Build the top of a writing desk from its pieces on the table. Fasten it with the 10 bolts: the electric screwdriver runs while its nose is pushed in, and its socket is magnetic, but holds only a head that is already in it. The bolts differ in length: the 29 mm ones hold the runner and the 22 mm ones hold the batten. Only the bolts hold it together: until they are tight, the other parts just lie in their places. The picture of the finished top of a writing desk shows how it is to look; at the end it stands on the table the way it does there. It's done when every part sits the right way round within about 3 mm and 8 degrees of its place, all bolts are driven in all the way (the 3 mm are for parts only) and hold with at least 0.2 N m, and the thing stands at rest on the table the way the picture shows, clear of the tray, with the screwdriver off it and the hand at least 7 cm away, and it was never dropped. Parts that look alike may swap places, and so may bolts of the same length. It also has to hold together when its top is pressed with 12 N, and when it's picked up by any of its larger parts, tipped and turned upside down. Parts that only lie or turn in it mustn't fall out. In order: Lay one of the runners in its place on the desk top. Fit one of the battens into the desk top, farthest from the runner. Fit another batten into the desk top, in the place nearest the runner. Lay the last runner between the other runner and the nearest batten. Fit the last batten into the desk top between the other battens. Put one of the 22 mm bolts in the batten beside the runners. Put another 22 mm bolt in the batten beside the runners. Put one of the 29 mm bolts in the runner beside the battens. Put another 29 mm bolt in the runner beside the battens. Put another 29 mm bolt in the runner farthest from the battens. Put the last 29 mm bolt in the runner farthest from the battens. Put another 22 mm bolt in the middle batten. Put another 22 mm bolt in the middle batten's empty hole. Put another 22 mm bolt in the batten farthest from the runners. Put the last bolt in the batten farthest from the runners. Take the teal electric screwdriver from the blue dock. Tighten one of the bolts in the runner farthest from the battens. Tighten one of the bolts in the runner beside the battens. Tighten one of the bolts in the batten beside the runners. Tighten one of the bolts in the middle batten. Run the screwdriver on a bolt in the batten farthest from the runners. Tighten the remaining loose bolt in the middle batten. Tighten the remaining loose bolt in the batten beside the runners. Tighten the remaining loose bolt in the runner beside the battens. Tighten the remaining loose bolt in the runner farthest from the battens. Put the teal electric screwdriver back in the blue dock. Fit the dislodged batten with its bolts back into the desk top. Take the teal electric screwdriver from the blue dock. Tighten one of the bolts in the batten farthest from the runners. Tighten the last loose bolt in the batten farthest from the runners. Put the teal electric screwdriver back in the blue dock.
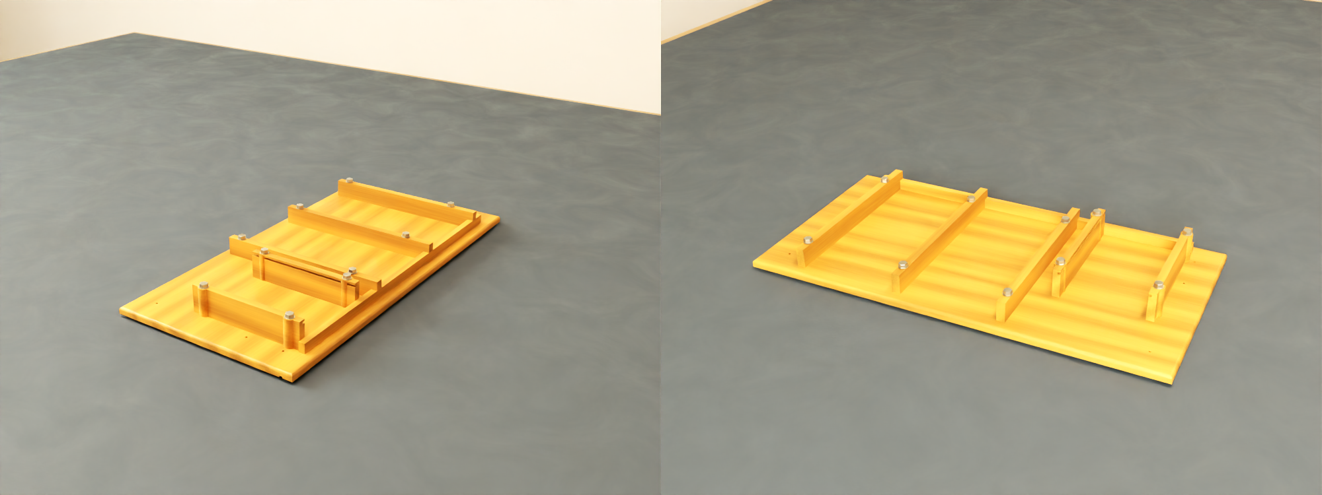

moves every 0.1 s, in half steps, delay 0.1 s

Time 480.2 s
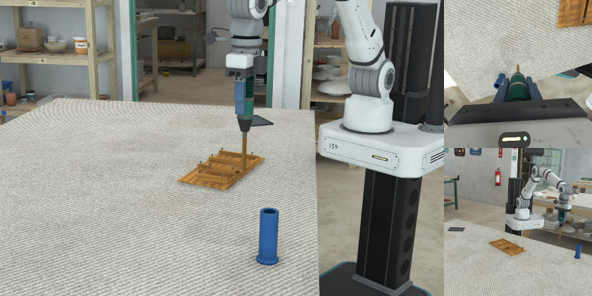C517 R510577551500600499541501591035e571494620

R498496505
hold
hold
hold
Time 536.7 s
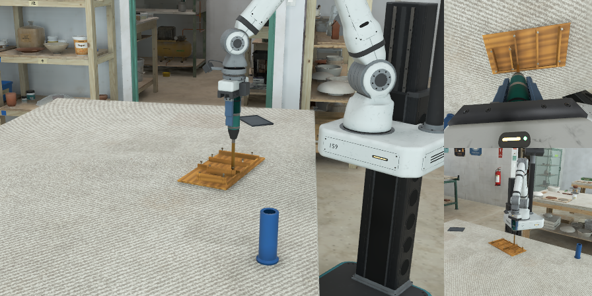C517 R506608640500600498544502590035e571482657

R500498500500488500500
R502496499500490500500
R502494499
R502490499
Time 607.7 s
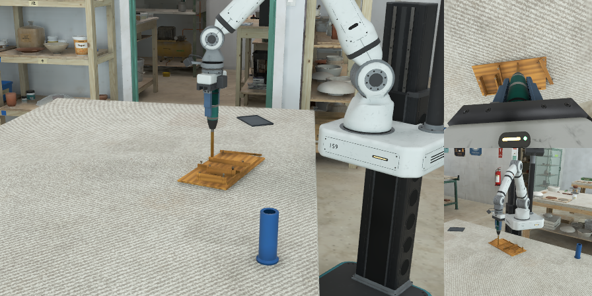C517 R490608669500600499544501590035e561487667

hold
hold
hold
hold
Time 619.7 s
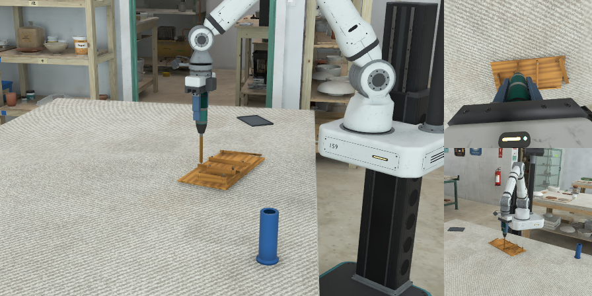C517 R482607651500600499541501591035e556490660

hold
hold
hold
hold
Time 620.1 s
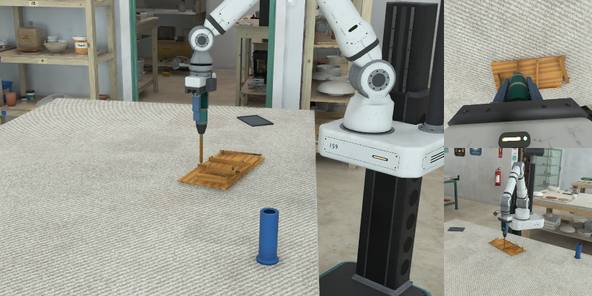C517 R482607651499600499542501591035e556490660

hold
R500510500
hold
R500508500500502500500
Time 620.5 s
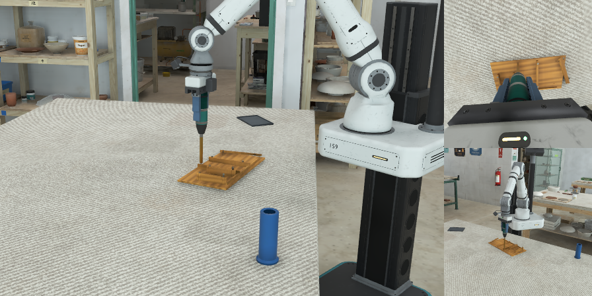C517 R482608651500600499542501591035e556490660

hold
hold
R501510502
hold
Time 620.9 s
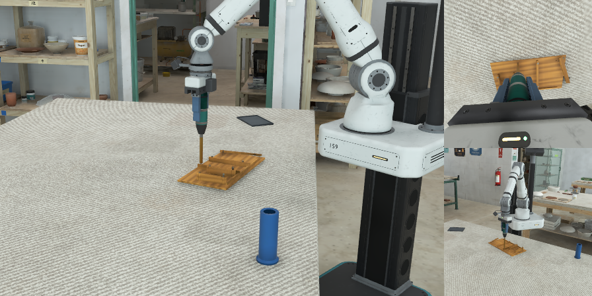C517 R482608651500600499543501590035e556490660

hold
hold
hold
hold
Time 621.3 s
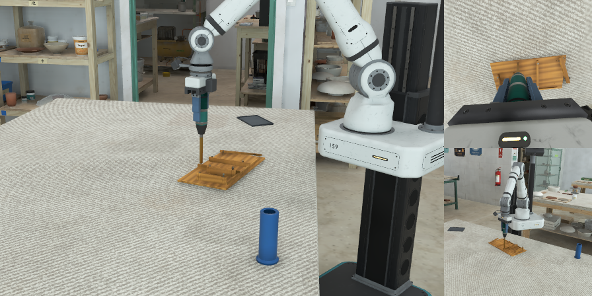C517 R482608651499600499543501590035e556490660

R502510499
R502510499502502499500
hold
hold
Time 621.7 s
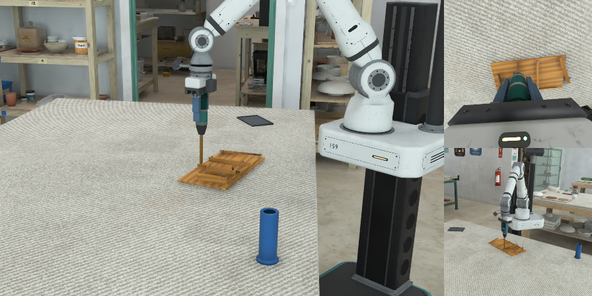C517 R482608651499600499543501590035e556490660

hold
hold
R501510502
hold
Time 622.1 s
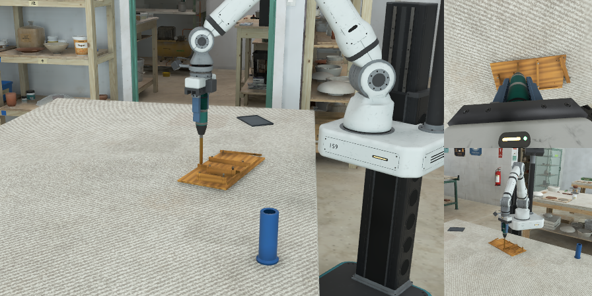C517 R482608651499600499543501590035e556490660

hold
hold
hold
R502510499500502500500
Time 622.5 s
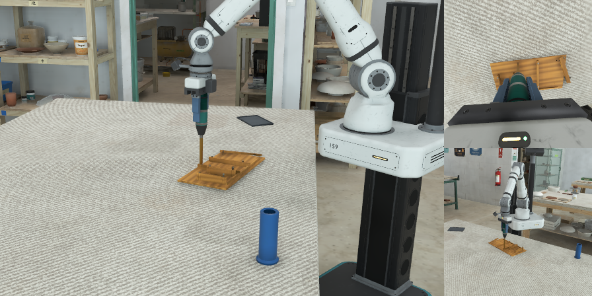C517 R482608651500600499543501590035e556490660

hold
hold
hold
hold
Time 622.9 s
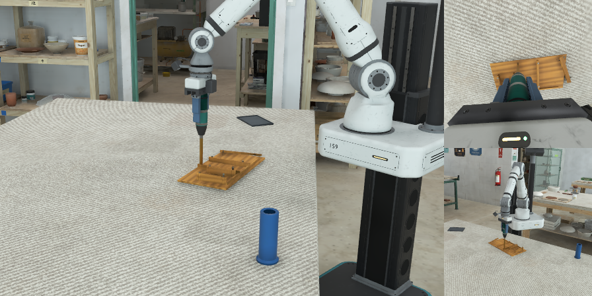C517 R482608651499600499544501590035e556490660

R501510502
hold
hold
R500498500500500500500
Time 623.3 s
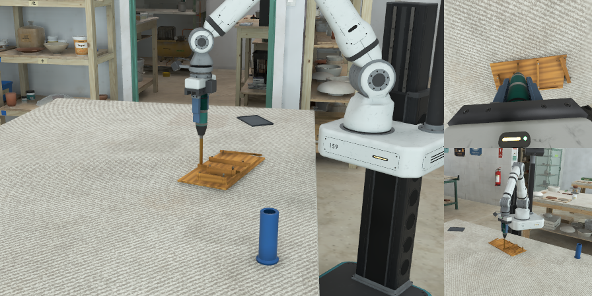C517 R482609651500600499543501590035e556490660

hold
hold
hold
hold
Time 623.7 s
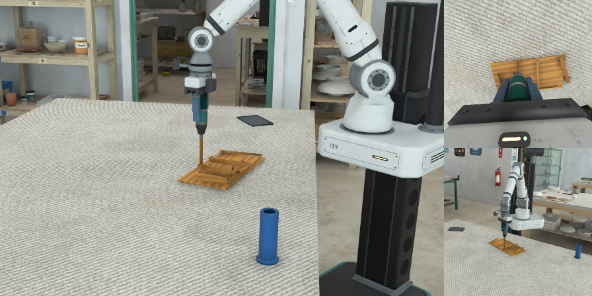C517 R482608651500600499543501590035e556490660

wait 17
R501502502500496500500
R501500502500488500500
R500500500
R500498500
R500494500500498500500
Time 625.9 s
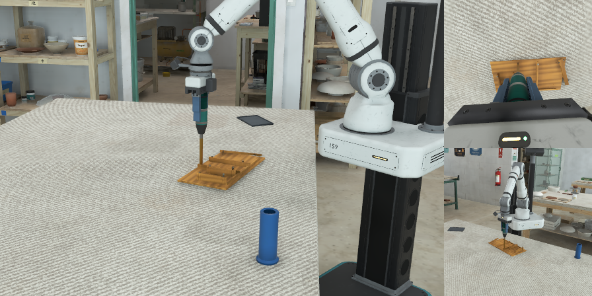C517 R482608651500600498539502592035e556490660

R500490500
hold
R502492499
hold
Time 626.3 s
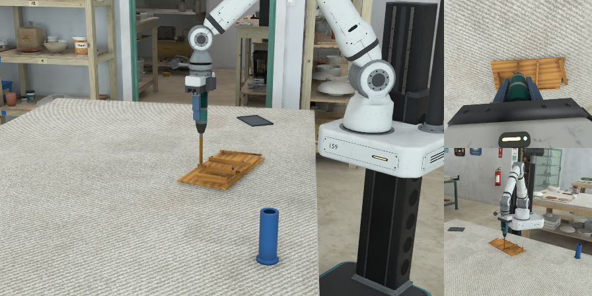C517 R482607651500600498538502593035e557489660

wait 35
R500494500
R500488500
R505480497
R516474491500502500500
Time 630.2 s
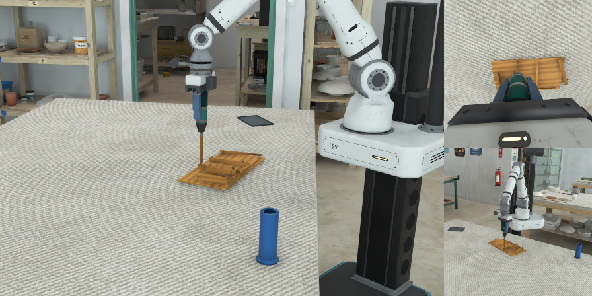C517 R482606651500600498538502593035e557489660

R531472481502504499500
R547478469502504499500
R557486459500504500500
R565492452
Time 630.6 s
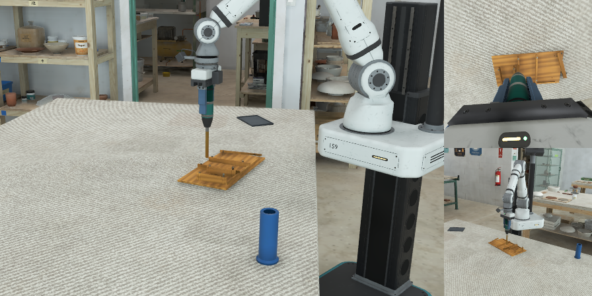C517 R488601647500600499540501592035e563486659

R563494453
R556494460
R543496470
R526498481
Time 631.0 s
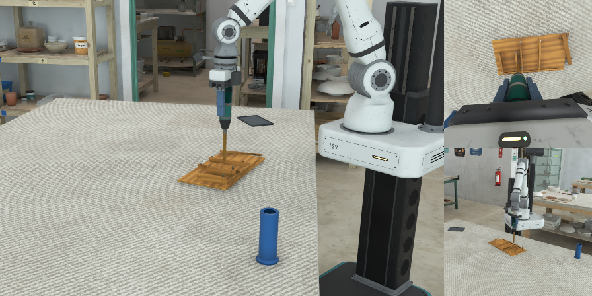C517 R501600637500600499541501591035e573481656

R511500491
R503498496
hold
hold
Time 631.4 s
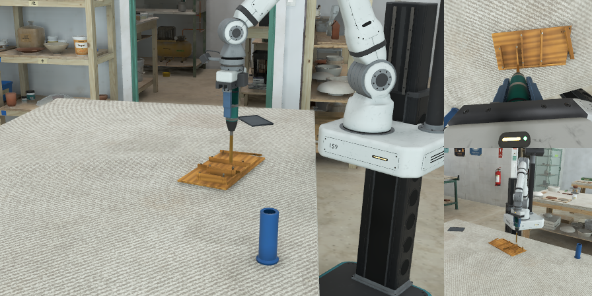C517 R505600635500600499541501591035e575481655

hold
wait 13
R503500501
R506504499
R508506498
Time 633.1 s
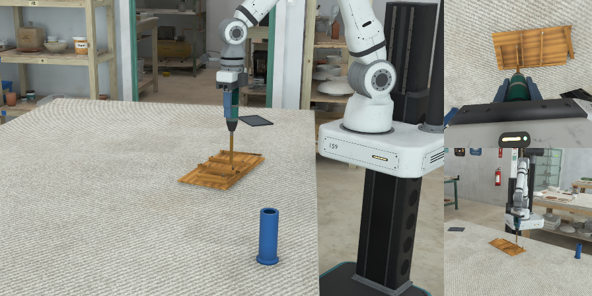C517 R505601635500600499541501591035e575481655

R506508499
R503506498
R502504499
R500504500
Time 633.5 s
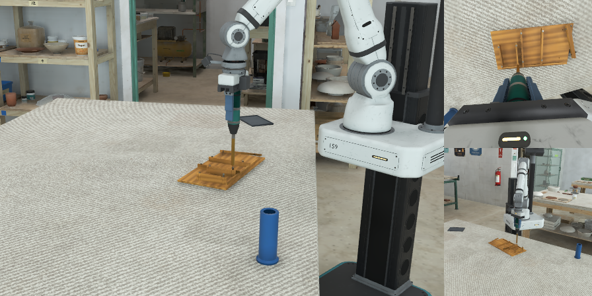C517 R506603634500600499541501591035e574481655

R500504500
R500502500
hold
R501500502
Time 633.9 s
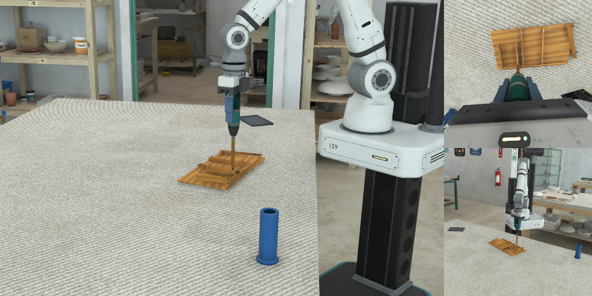C517 R506604634500600499541501591035e574481655

hold
hold
hold
hold
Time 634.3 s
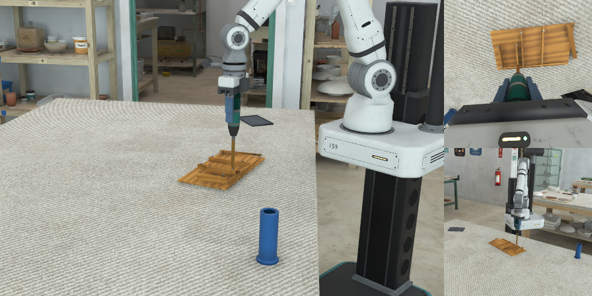C517 R506604634500600499541501591035e573481655

hold
hold
hold
hold
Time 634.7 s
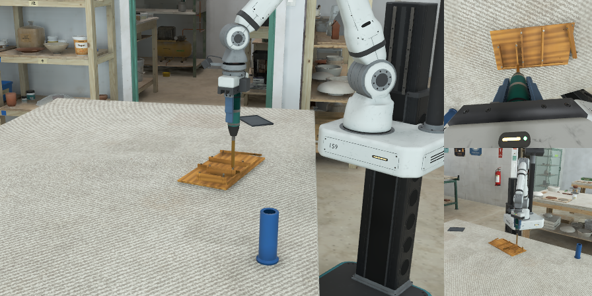C517 R506604634500600499541501591035e573481655

hold
hold
hold
hold
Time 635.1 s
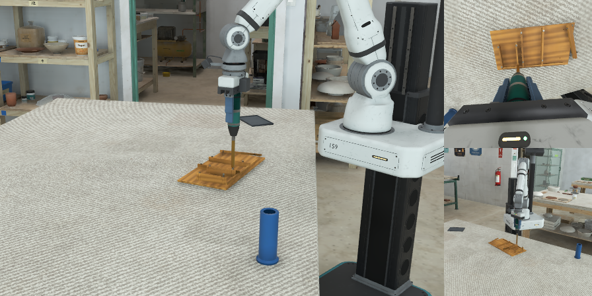C517 R506604634500600499541501591035e573481655

hold
hold
R500500500
R501504497
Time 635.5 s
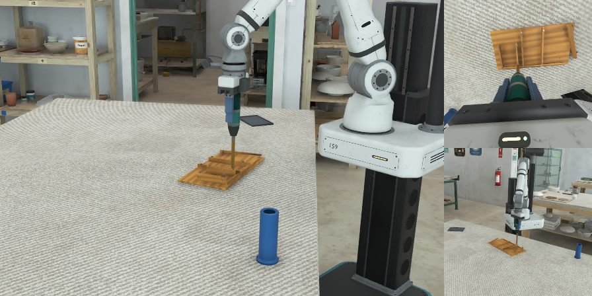C517 R506604634500600499541501591035e573481655

R501508497
hold
R500504500
R500506500
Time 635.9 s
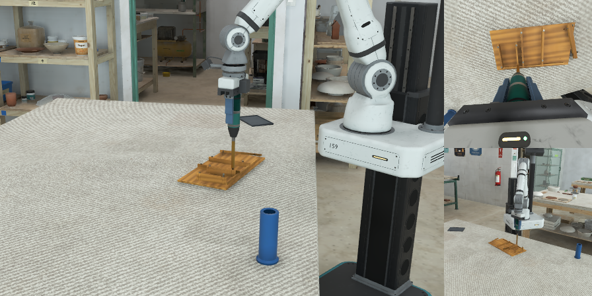C517 R506605634500600499541501591035e573482654

R500506500500502500500
hold
hold
R500506500
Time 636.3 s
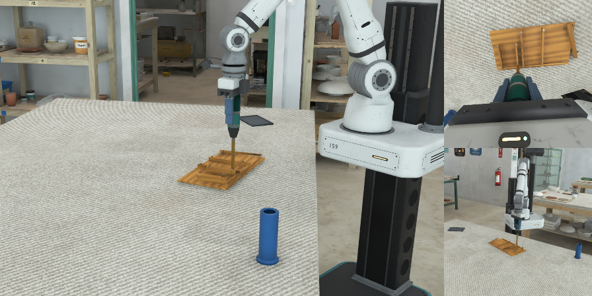C517 R506605634500600499541501591035e572482654

hold
R500506500
hold
R500506500
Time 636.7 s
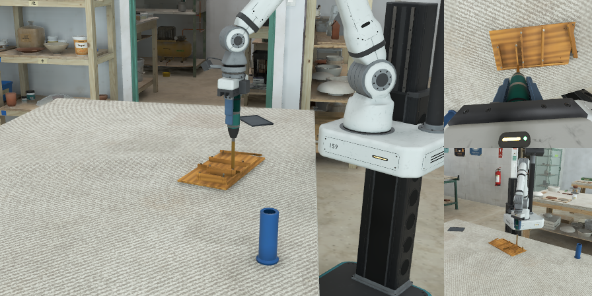C517 R506605634500600499541501591035e572482654

hold
R500506500
hold
R502506499500502500500
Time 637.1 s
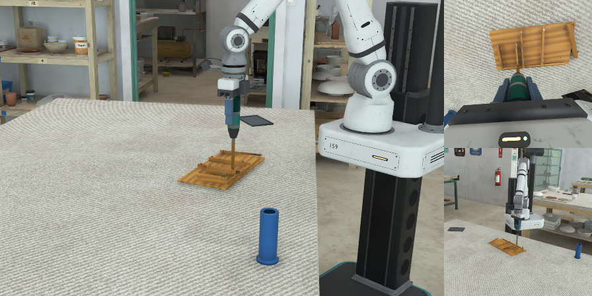C517 R506606634500600499541501591035e572482654

hold
R500508500
hold
R500506500
